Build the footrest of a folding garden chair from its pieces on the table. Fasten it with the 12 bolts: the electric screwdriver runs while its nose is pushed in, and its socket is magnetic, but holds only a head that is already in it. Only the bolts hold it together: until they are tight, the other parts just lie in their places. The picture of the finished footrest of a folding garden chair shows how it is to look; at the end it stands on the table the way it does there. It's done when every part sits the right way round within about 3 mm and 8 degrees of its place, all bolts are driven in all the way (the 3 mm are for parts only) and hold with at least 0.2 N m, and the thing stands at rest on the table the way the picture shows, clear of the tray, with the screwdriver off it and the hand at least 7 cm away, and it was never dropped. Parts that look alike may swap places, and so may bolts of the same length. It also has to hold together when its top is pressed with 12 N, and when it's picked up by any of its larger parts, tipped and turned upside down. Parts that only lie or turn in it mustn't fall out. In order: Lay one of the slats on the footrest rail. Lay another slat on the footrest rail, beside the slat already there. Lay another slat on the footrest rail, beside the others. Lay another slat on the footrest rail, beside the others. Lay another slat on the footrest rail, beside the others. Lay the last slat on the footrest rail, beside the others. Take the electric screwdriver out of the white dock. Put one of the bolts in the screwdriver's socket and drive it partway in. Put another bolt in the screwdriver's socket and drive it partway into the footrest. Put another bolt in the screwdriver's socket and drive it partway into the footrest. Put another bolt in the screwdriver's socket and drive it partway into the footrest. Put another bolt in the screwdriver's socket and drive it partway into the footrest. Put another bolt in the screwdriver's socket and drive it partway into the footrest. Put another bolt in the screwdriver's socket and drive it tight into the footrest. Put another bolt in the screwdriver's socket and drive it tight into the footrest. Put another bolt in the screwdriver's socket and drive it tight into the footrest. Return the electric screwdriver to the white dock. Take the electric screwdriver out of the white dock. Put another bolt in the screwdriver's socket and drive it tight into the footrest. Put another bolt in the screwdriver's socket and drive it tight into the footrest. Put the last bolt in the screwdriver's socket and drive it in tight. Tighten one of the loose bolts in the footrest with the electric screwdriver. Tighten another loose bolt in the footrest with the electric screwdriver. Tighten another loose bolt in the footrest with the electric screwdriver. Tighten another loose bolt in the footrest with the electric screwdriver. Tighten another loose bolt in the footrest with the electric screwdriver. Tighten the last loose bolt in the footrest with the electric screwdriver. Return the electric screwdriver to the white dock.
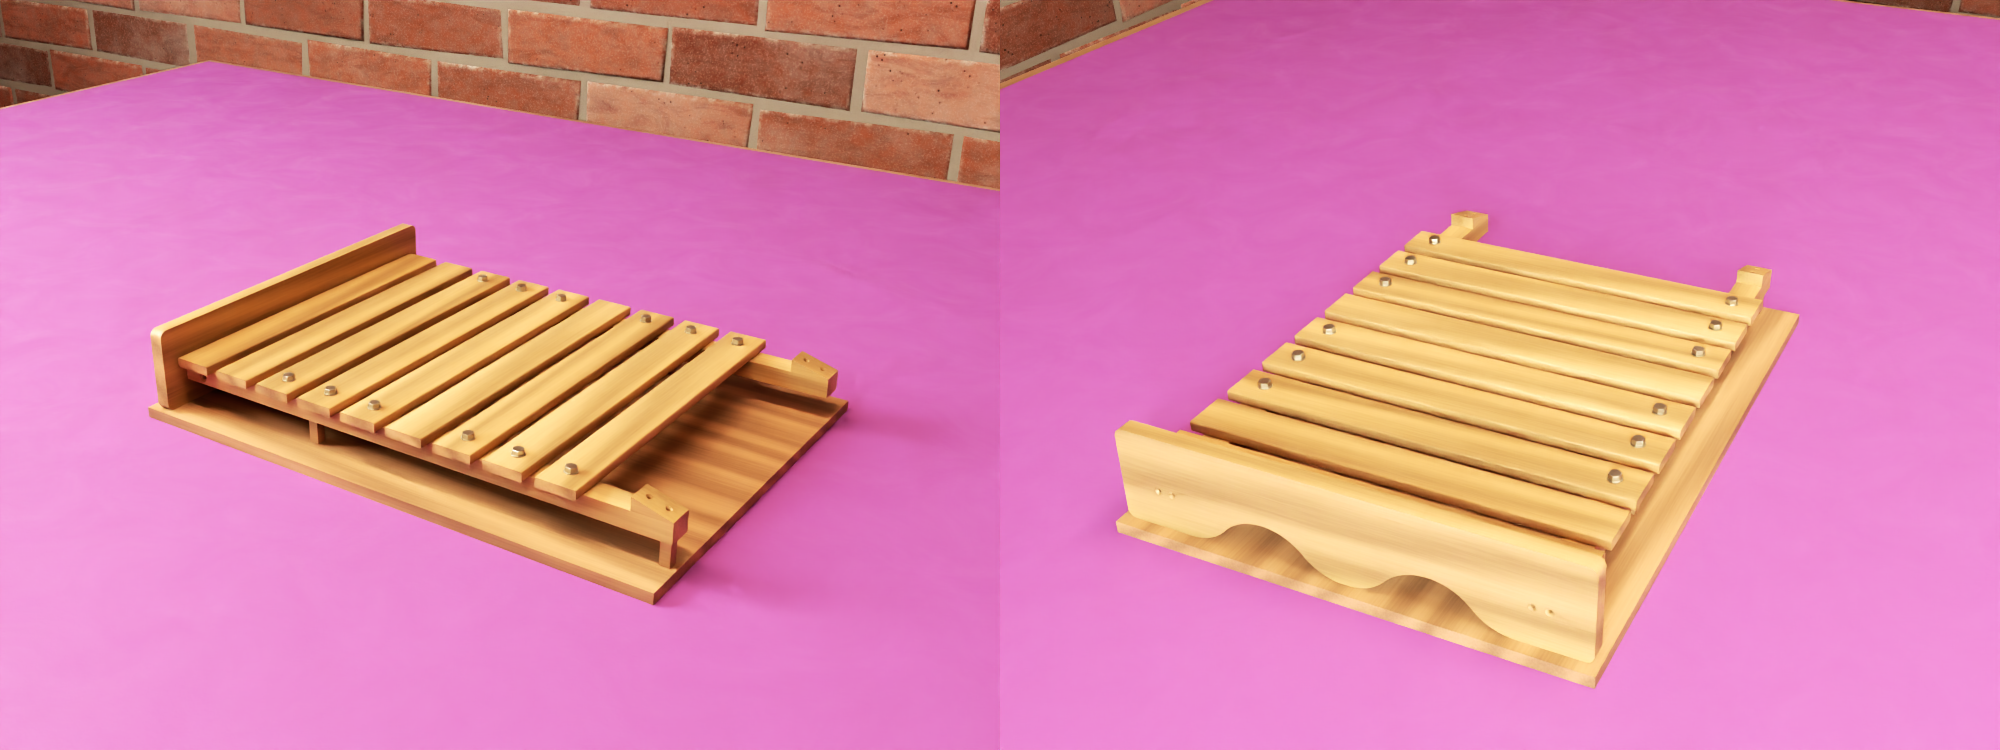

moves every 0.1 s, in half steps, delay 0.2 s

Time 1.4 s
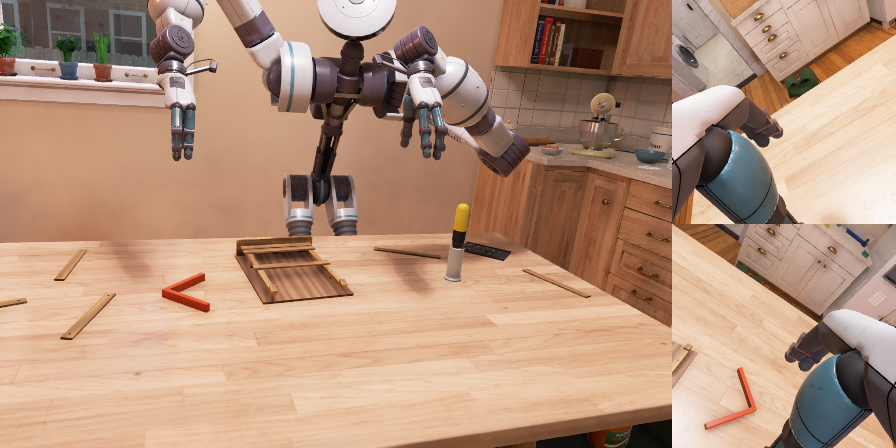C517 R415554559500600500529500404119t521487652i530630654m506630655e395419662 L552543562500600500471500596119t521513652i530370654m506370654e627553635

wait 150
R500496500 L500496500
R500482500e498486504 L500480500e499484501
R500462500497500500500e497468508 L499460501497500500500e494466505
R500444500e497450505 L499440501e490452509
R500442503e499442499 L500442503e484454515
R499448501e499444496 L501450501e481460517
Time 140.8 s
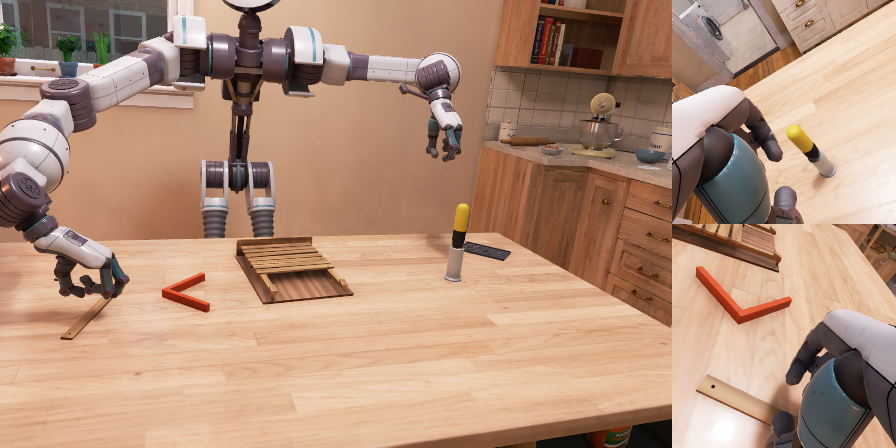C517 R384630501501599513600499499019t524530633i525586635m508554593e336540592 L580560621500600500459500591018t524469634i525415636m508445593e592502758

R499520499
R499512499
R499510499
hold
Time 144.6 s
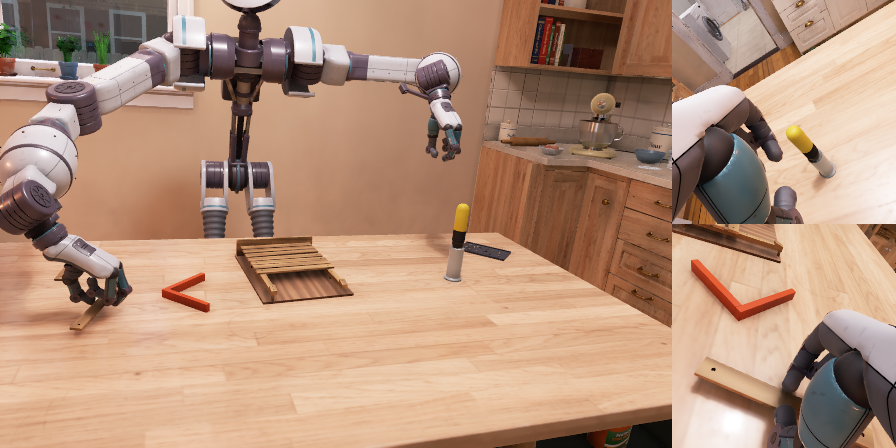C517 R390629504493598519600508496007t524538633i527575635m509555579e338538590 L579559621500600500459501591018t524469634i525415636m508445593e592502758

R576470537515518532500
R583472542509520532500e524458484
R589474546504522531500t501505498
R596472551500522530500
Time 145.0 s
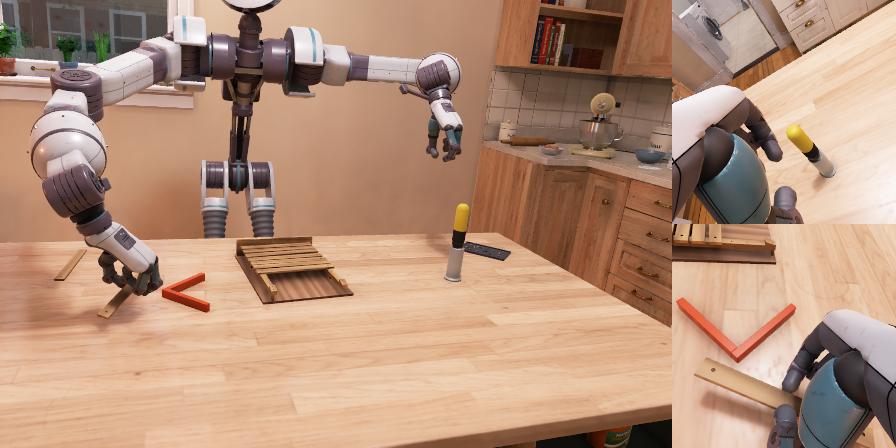C517 R404623511474591532594531486007t524538633i527575635m509556578e343530586 L580560621500600500459500591018t524469634i525415636m508445593e592502758

R599478554497524527500e525458486
R598478552493526522500
R596476551488526519500
R596480554486526515500e529460488
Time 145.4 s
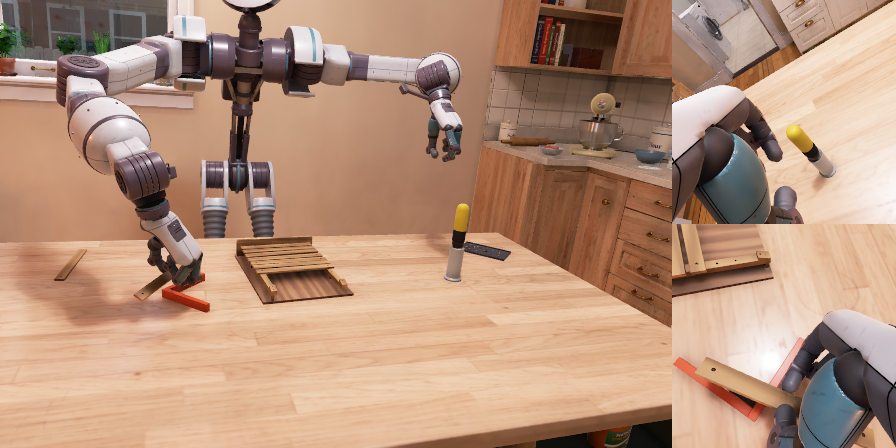C517 R423618521463585536582548470007t524538633i527574635m509556578e348521583 L580560621500600500459500591018t524469634i525415636m508445593e592501758

R598484552482526510500
R598488552481528506500
R599486554479528503500e536468492
R596488557477528499500
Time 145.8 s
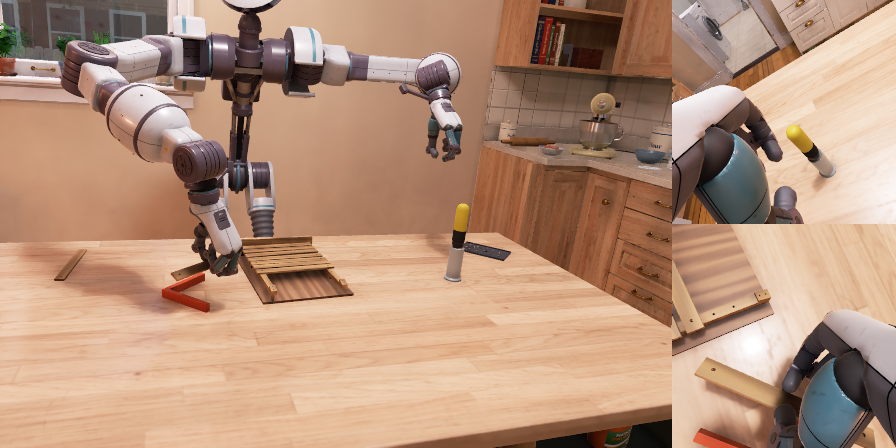C517 R443615531461586533570551450007t524538633i527574635m509556578e355514581 L579559621500600500459500591018t524469634i525415636m508445593e592502758

R596490557476528494500
R589496558477530489500e529482496
R582494556475528484500
R571496549477528480500
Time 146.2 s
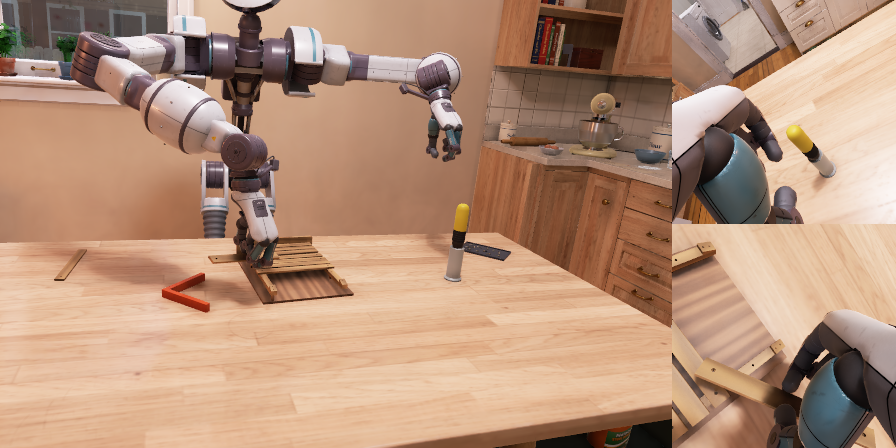C517 R463613542469591526559540430007t524538633i527574635m509556578e362510580 L580560621500600500459500591018t524469634i525415636m508445593e592502758

R564504548479526476500
R557506540482524473500e501520501
R550506536482522471500
R544508531483522469500
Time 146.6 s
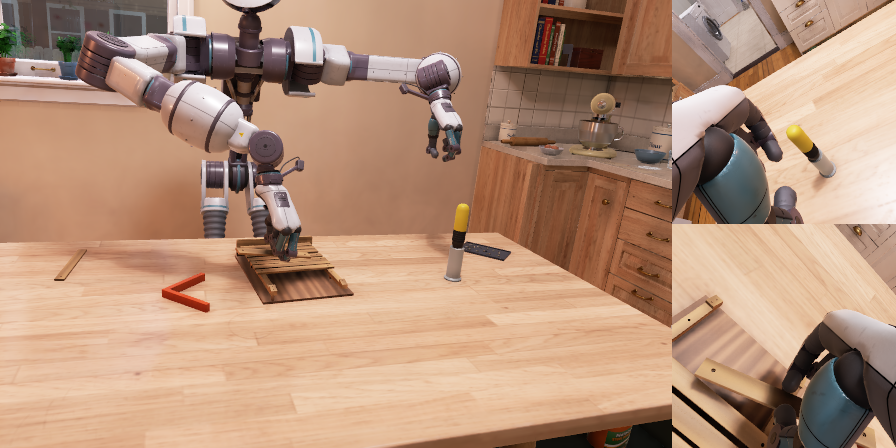C517 R477613551487598516549520415007t524538633i527574635m509556578e364511580 L579560621500600500459500591018t524469634i525415636m508445593e592501758

R539516532486520469500
R535518525490516474500e495548507
R526524517494508484500
R516520509
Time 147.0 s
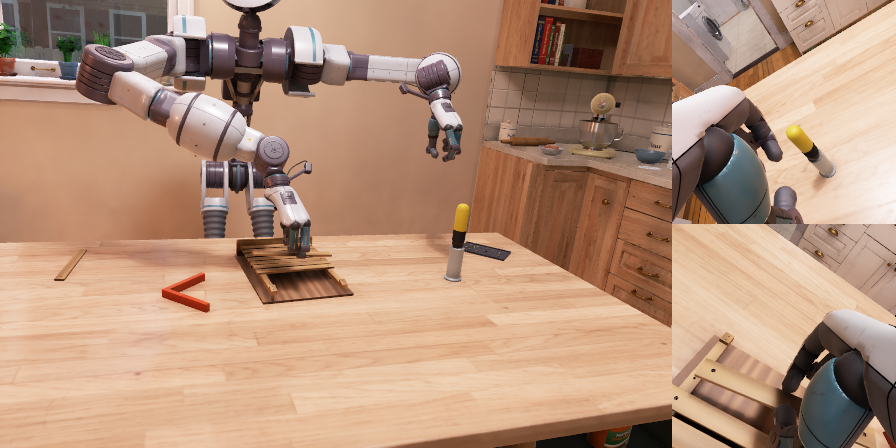C517 R486616556508599506539502408007t524538633i527574635m509556578e362520581 L579559621500600500459501591018t524469634i525415636m508445593e592501758

hold
hold
hold
Rt502506498
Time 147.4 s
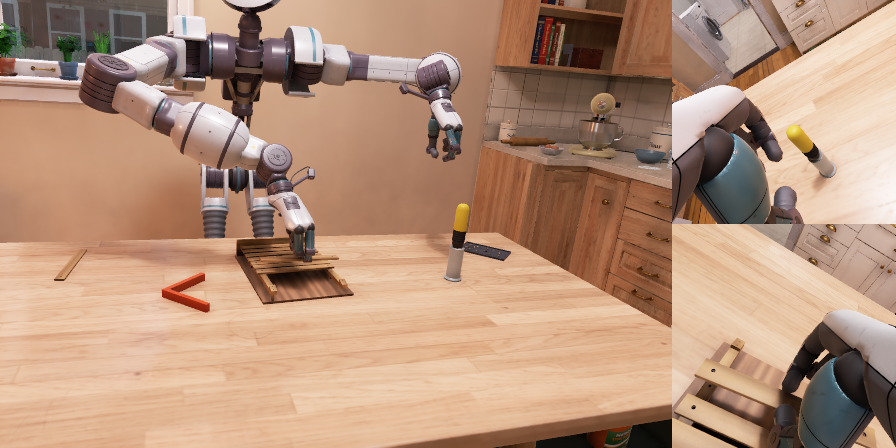C517 R489618557511599505538500408007t524538633i527574635m509556578e363522581 L580559621500600500459501591018t524469634i525415636m508445593e592501758

hold
hold
hold
Rt500505498
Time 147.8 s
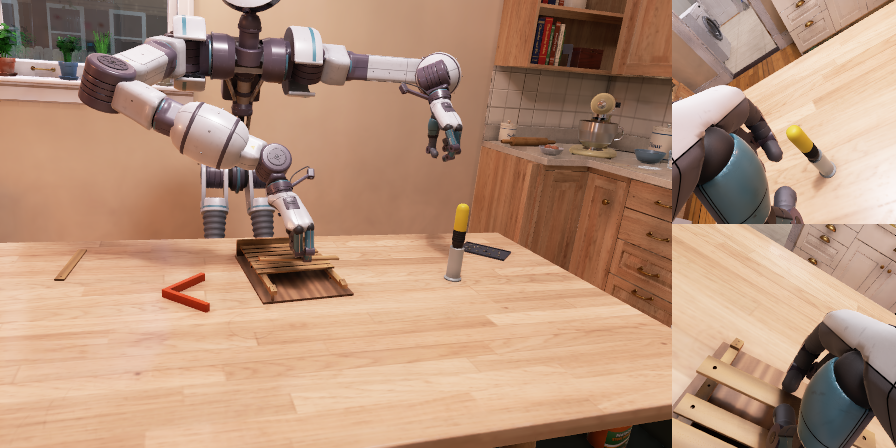C517 R488618557511599505538500408007t525538634i527574635m509556578e363522581 L579559621500600500459501591018t524469634i525415636m508445593e592501758

R500500500
hold
hold
hold
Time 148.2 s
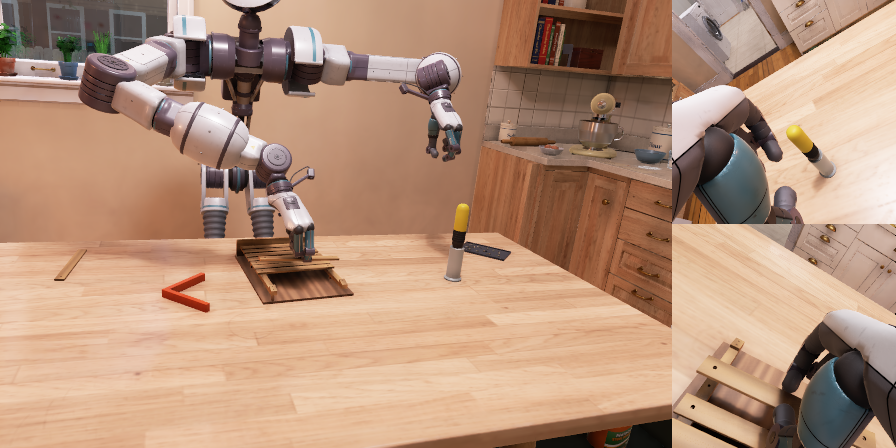C517 R489618557511599505538500408007t525538634i527574635m509556578e363522581 L580559621500600500459501591018t524469634i525415636m508445593e592501758

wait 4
R500502500503502500500
R501508499510502502500
R502518496518502502500
R500528494527500503500
R500532494530502503500e516500499
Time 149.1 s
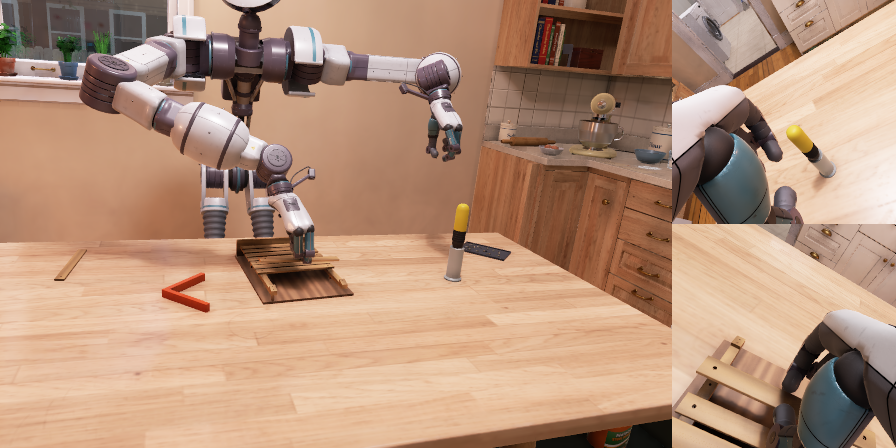C517 R489620557510599511537506407007t525538634i527574635m509556578e364523581 L579559621500600500459501591018t524469634i525415636m508445593e592501758

R500528497521502503500
R501522499511500501500
R500520503
R500514500
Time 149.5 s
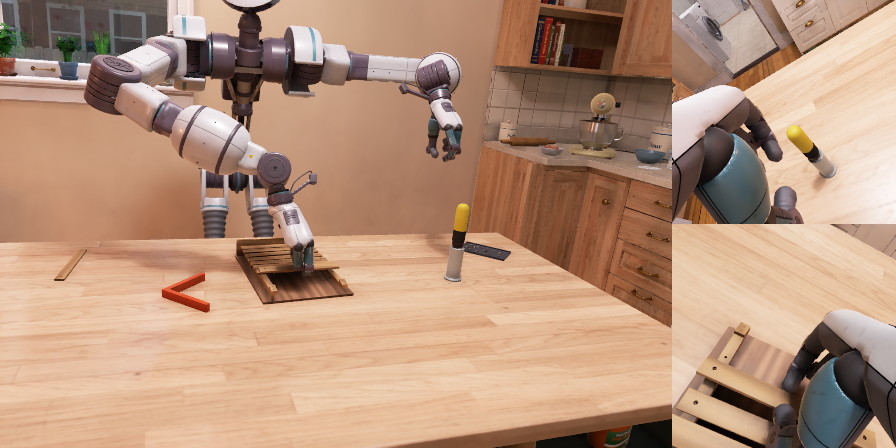C517 R489626557509596526537521409007t525538634i527574635m509556578e367524581 L580560621500600500459500591018t524469634i525415636m508445593e592501758

R500508500
Rt500504499i500496499
Rt500501500i500499500
Rt500499500i500501500
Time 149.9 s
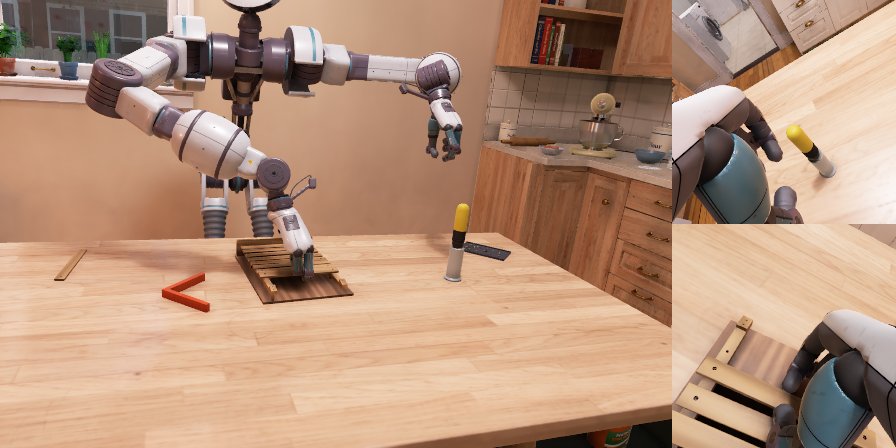C517 R489628557509596526537521409007t525538634i527574635m509556578e367525581 L579559621500600500459501591018t524469634i525415636m508445593e592501758

hold
Rt500498500i500502500
Rt500497500i500504500m500499504
Rt500495500i499507500m500500507
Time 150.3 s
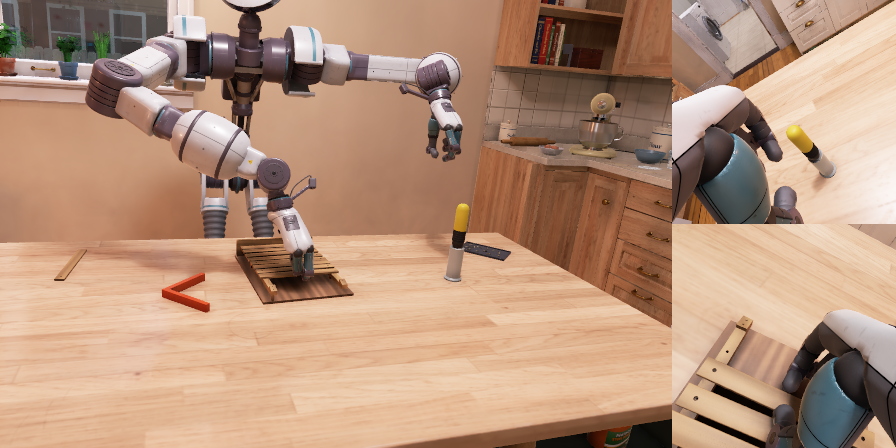C517 R489627557509596526537521409008t525537634i527575636m509556578e367525581 L580559621500600500459501591018t524469634i525415636m508445593e592501758

Rt500494500i499508500m500500507
Rt500497500m500500508
Rm500499506
Rm500499506
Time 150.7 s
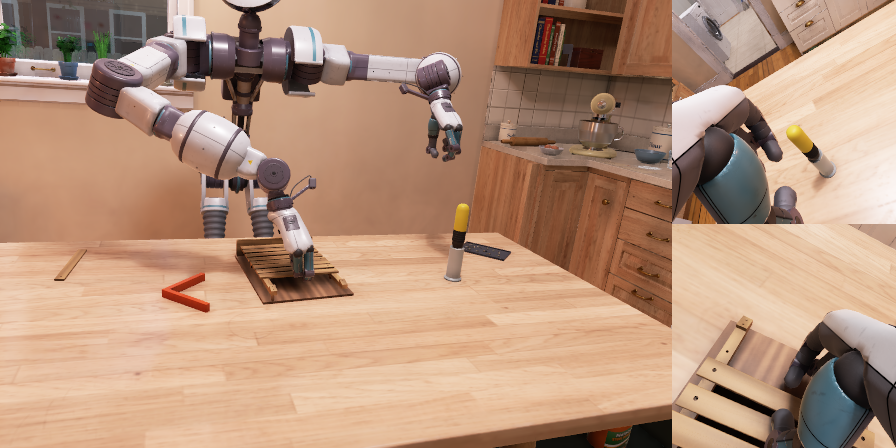C517 R489628557509596526537521409018t525531634i526584636m509556586e367525581 L580559621500600500459501591018t524469634i525415636m508445593e592501758

hold
hold
Rm500500501
hold
hold
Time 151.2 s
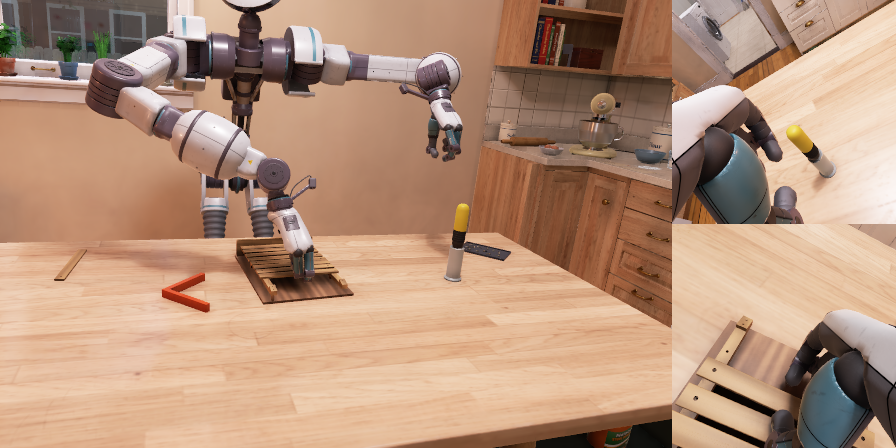C517 R489627557509596526537521409017t524532634i526584636m509554593e367525581 L580559621500600500459501591018t524469634i525415636m508445593e592501758

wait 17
R500494500
R500488500
R500484500
R500484500
R500482500
R501476499e499480496
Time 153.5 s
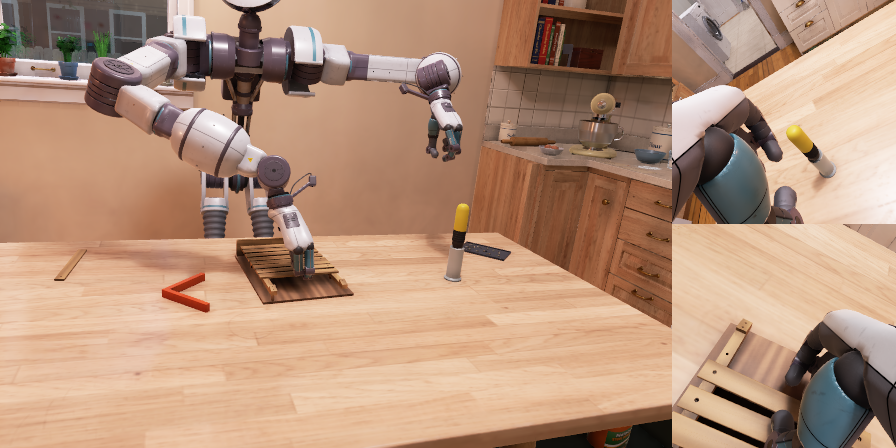C517 R489625557509596526537521409017t524532634i526584636m509554593e366524581 L579559621500600499459501591018t524469634i525415636m508445593e592501758

R501460499
R501444499
R501436499
R501438499e493462495
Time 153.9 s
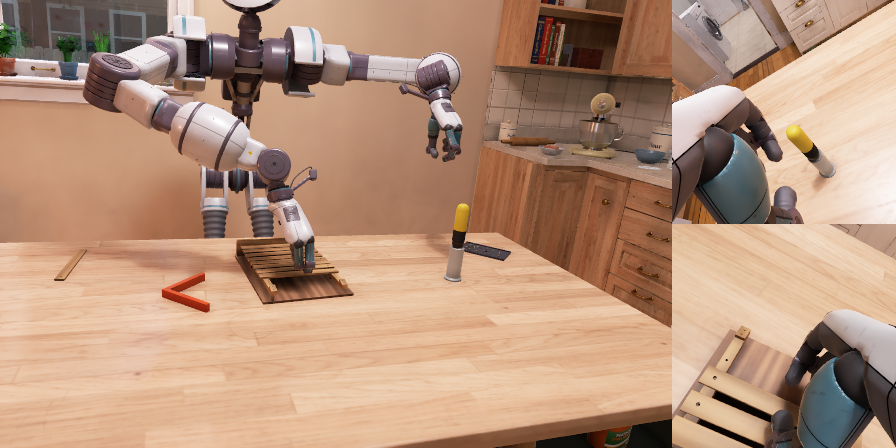C517 R489619557509596526537521409017t524532634i526584636m509554593e365519580 L580560621500600500459500591018t524469634i525415636m508445593e592501758

R501454501
R500472500
R500488500
hold
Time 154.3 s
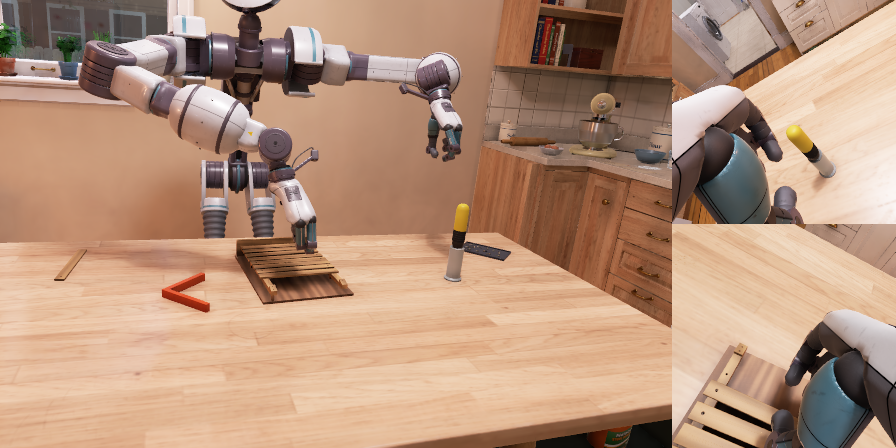C517 R489608557509596526537521409017t524532634i526584636m509554593e364514580 L579559621500600499459501591018t524469634i525415636m508445593e592501758

hold
hold
hold
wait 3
R499500501
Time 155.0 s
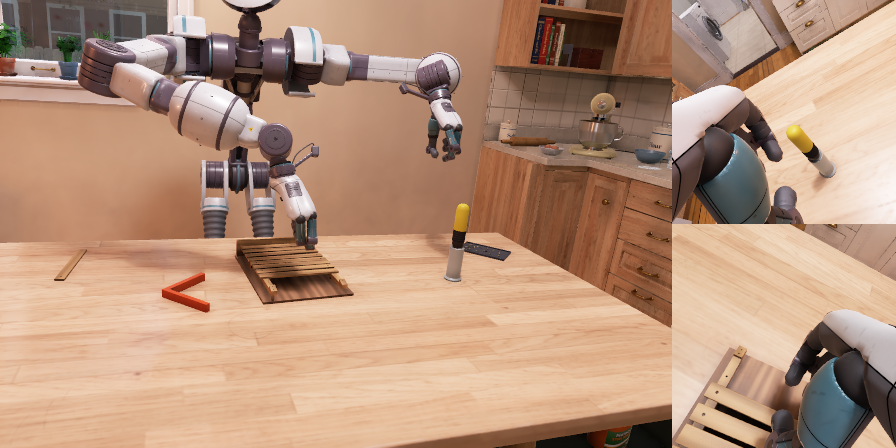C517 R489607557509596526537521409017t524532634i526584636m509554593e364513580 L580559621500600500459501591018t524469634i525415636m508445593e592501758

R497502503501500501500
R493504504503498500500e491510502
R488506505506496500500e484520503
R484508506506494500500e477526504
R480510507507492502500e476530506
R474508507508492500500e468532509
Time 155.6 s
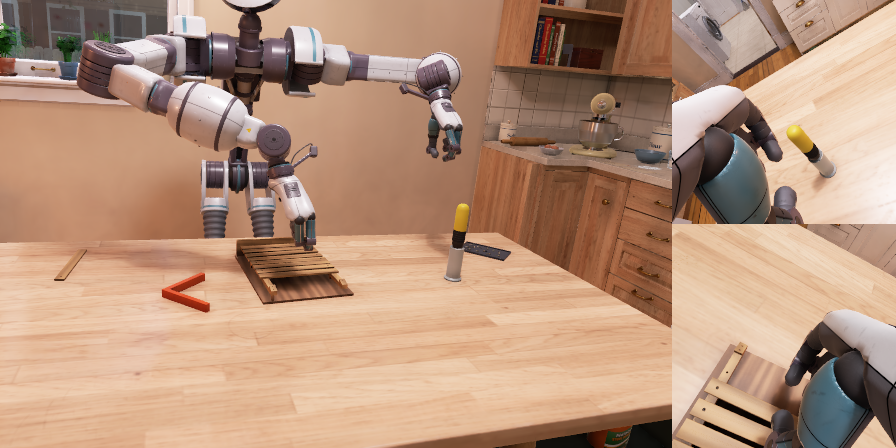C517 R487608558508595529538523411017t524532634i526584636m509554593e361517580 L580560621500600500459501591018t524469634i525415636m508445593e592502758

R470510508510490499500e462538512
R465512509510490499500e458542513
R457514509511488501500e455548516
R451512508513486499500e449548518
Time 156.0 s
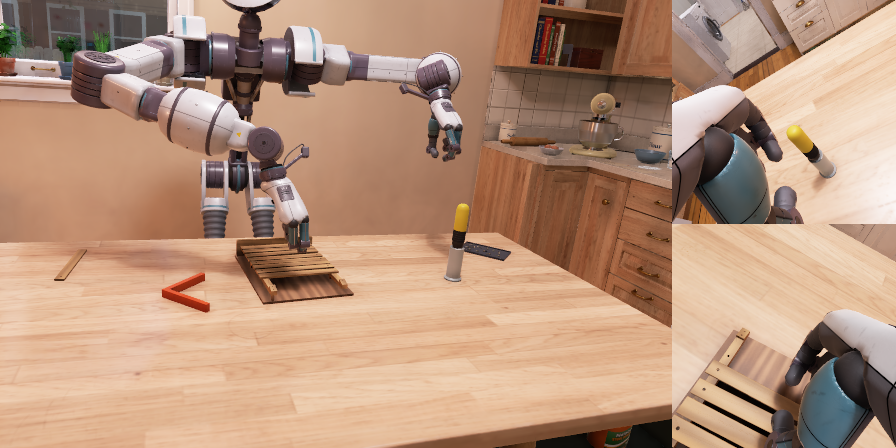C517 R482610560506594534544528415017t524532634i526584636m509554593e354524583 L580559621500600499459501591018t524469634i525415636m508445593e592501758

R446512505511484498500e443550524
R439514506511484498500e442552528
R433512506512482495500e437550532
R426512504512482495500e434550537
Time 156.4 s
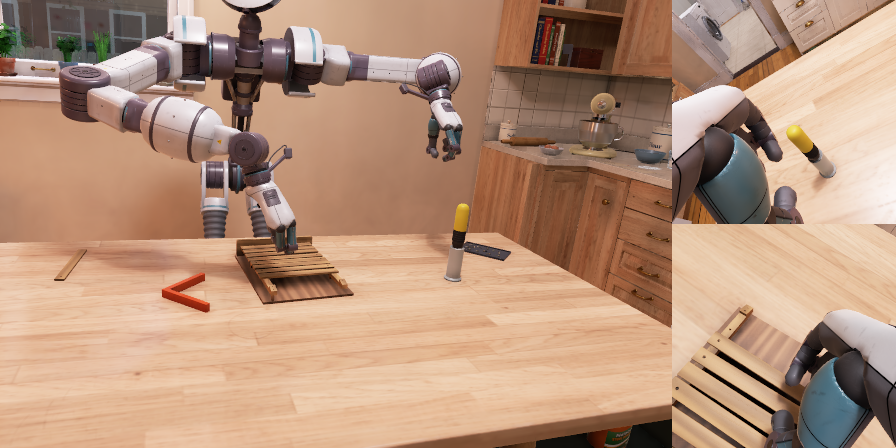C517 R472612562503591542552534422017t524532634i526584636m509554593e344534587 L580560621500600500459501591018t524469634i525415636m508445593e592502758

R418514504512480495500e430550541
R411510502510480494500e428546545
R404510503509478492500e425542548
R397508501506478492500e423536552
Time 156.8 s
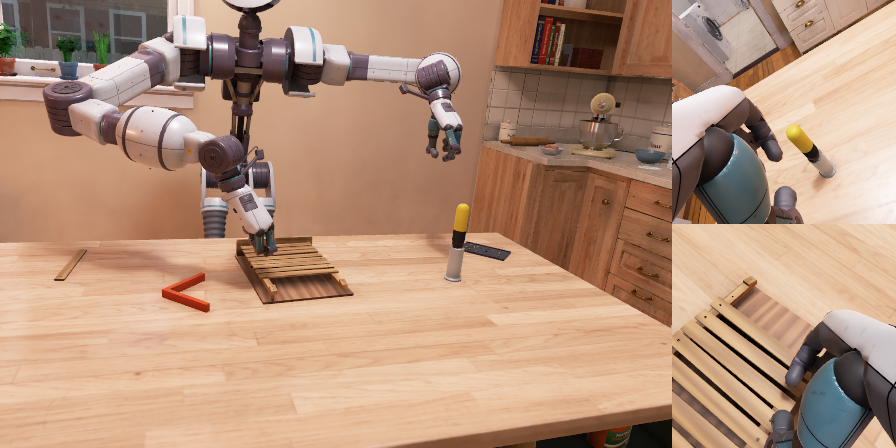C517 R457614564500588548564537432017t524532634i526584636m509554593e330544596 L580559621500600499459501591018t524469634i525415636m508445593e592501758

R392506499505478490500e424532556
R388504501503478489500e424526559
R384502502502476487500e424520559
R379500503501476489500e427514559
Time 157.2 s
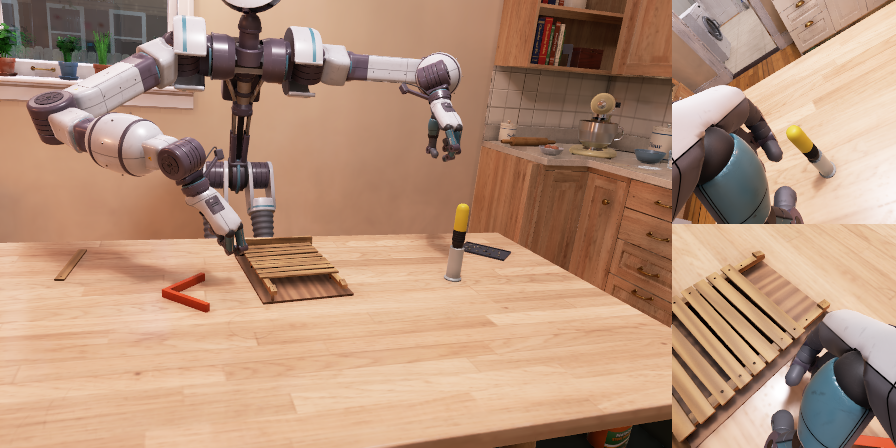C517 R435615564499586551575534444017t524532634i526584636m509554593e314550607 L579559621500600499459501591018t524469634i525415636m508445593e592501758

R378496501498476489500e428508561
R378490501495476488500e431500561
R379488506494474490500e434496558
R382482506492474491500e437488556
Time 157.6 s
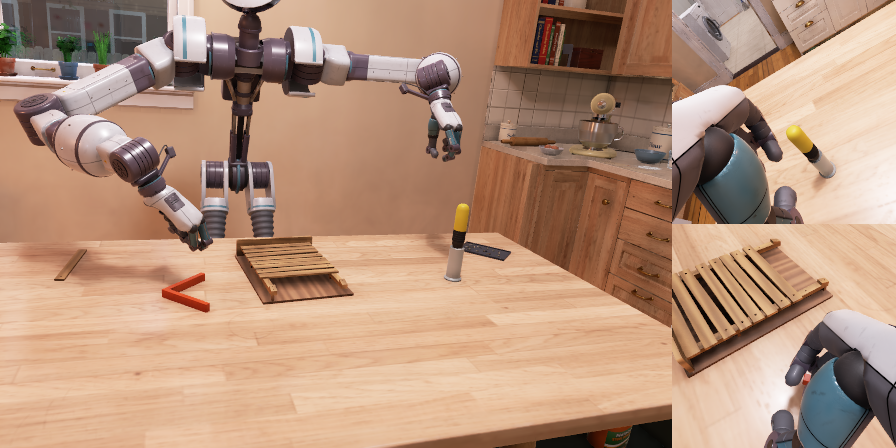C517 R411615565498587549586526457017t524532634i526584636m509554593e299552620 L580559621500600499459501591018t524469634i525415636m508445593e592501758

R385480506491476490500e440484553
R389474505491476490500e445478552
R396474507489476491500e449476548
R403468506488476492500e454470544
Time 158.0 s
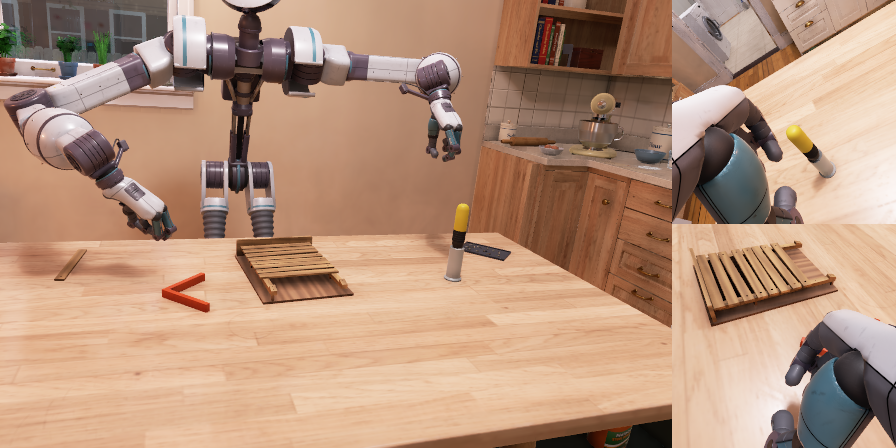C517 R387611566497591541594516471017t524532634i526584636m509554593e286548632 L580559621500600499459501591018t524469634i525415636m508445593e592502758

R409470506488476492500e458470540
R416464505488476492500
R425466505488476492500e467468532
R432464504488478495500
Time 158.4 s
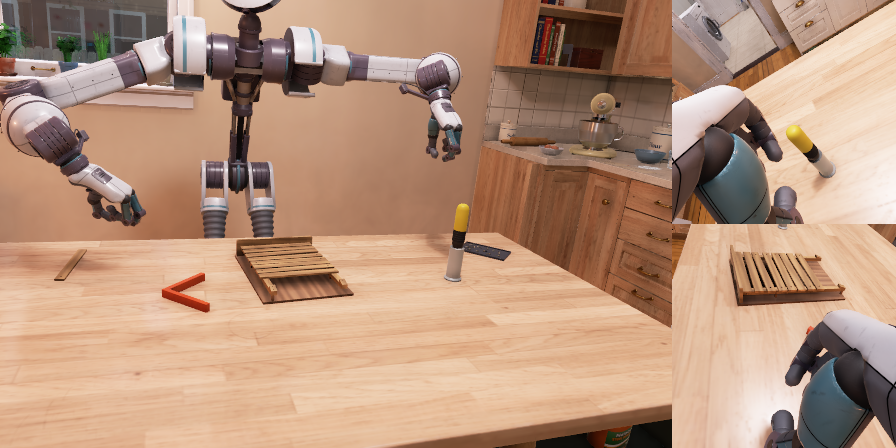C517 R368605567497595531599508486017t524532634i526584636m509554593e277541641 L580559621500600499459501591018t524469634i525415636m508445593e592502758

R440466505488480495500e477472526
R449464503489482497500
R457470503490482495500
R464472502492484497500e487478512
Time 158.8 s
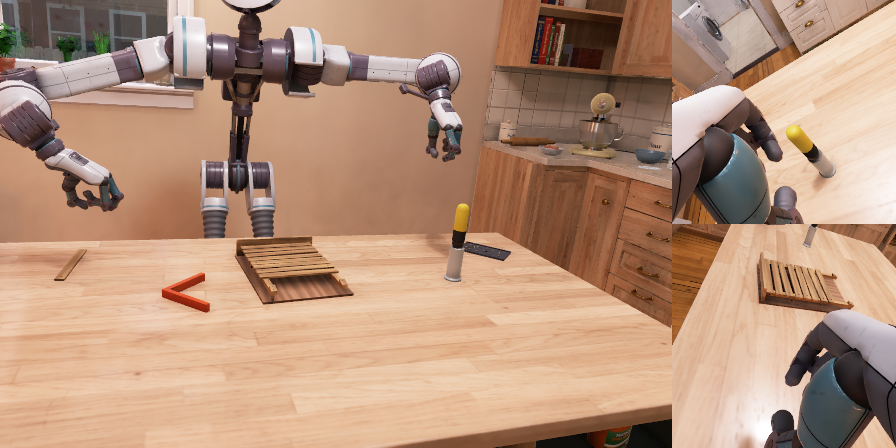C517 R355597568498598521600502500017t524532634i526584636m509554593e271534647 L580559621500600499459501591018t524469634i525415636m508445593e592501758

R470476502492486497500
R477478501493488498500
R482482500496490498500
R487486501496492498500e498496504
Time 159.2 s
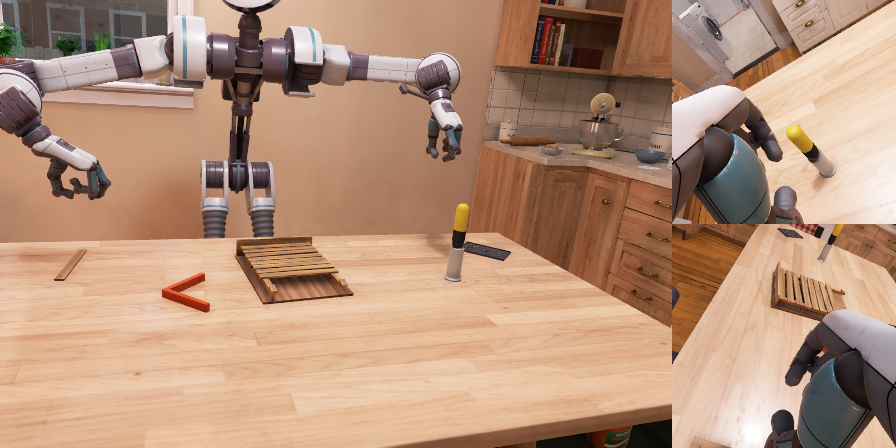C517 R348592569498599514599500511017t524532634i526584636m509554593e268528650 L580560621500600500459501591018t524469634i525415636m508445593e592501758

R492494500
hold
R499500501
R500498500
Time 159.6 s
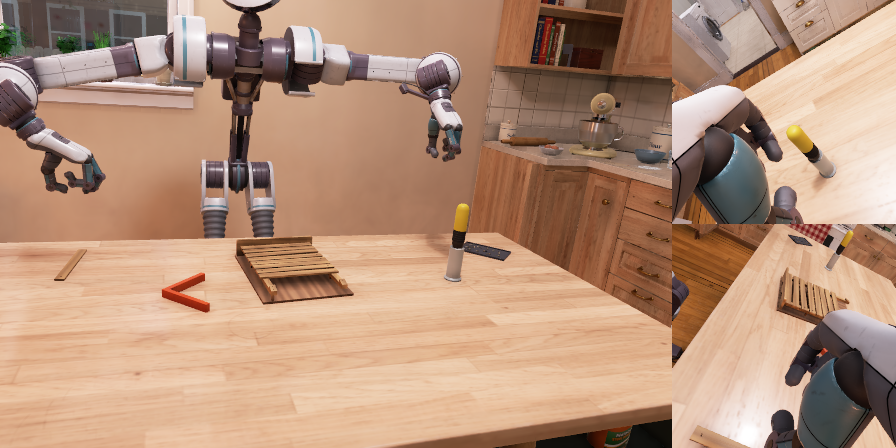C517 R345590569498599512599500516017t524532634i526584636m509554593e268528651 L580559621500600499459501591018t524469634i525415636m508445593e592501758

hold
hold
hold
hold
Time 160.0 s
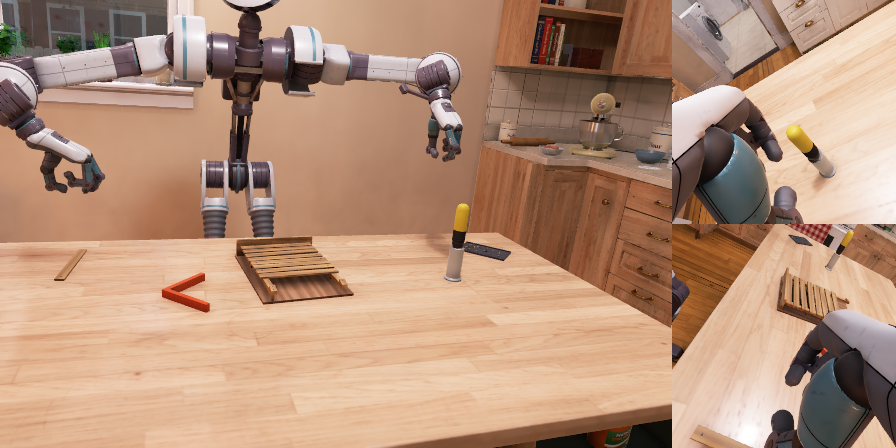C517 R345590569498599512599500516017t524532634i526584636m509554593e268528651 L579559621500600500459501591018t524469634i525415636m508445593e592501758

Ri500501499
R500508500t500499499i500502499
R500516500
R499536499
R497556497
R499574499
R499582501
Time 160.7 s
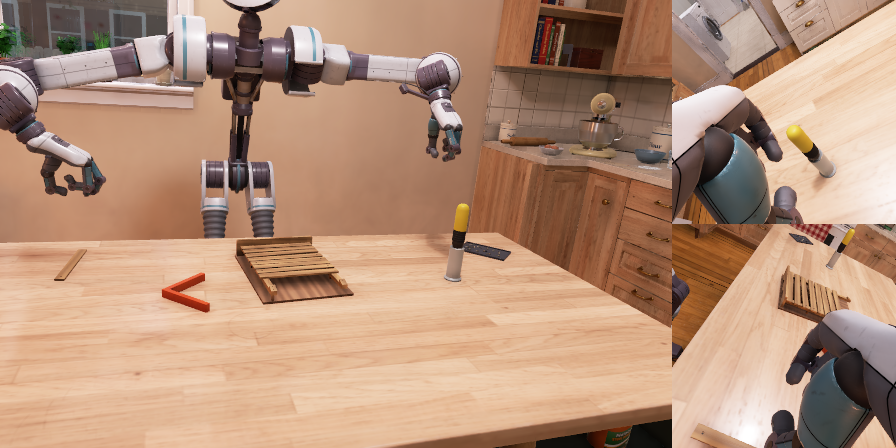C517 R345594568498599512599500516019t525531633i526586635m509554593e269531651 L580559621500600499459501591018t524469634i525415636m508445593e592501758

R500582503
R499574501
R500556500
R500536500
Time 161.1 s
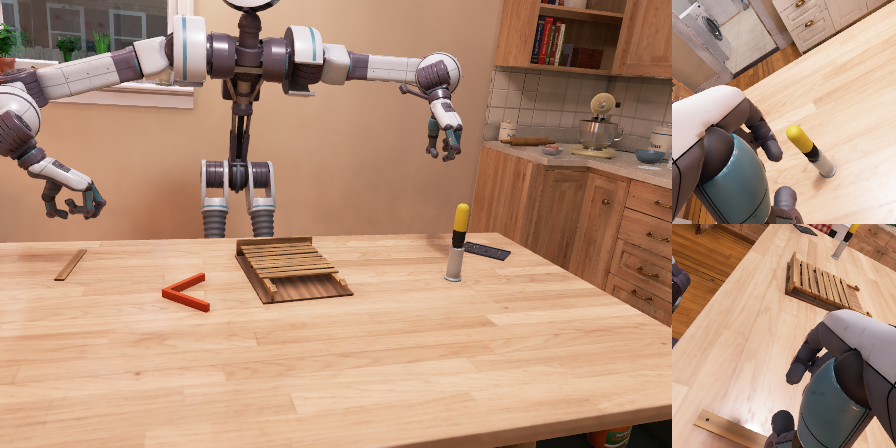C517 R345611568499599512599499516019t525531633i526586635m509554593e272540651 L579559621500600500459501591018t524469634i525415636m508445593e592501758

R501518501
hold
hold
hold
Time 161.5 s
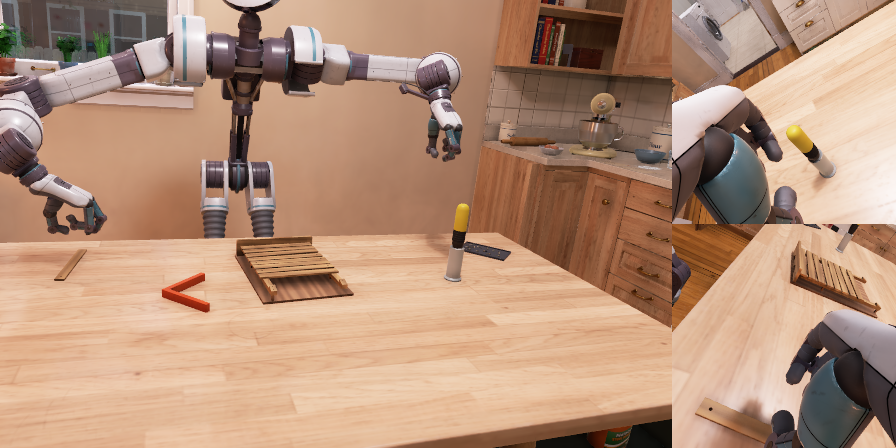C517 R345617569498599512599500516019t525531633i526586635m509554593e273543651 L579559621500600500459501591018t524469634i525415636m508445593e592501758

hold
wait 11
R497506497
R495516494500498500500
R492534488
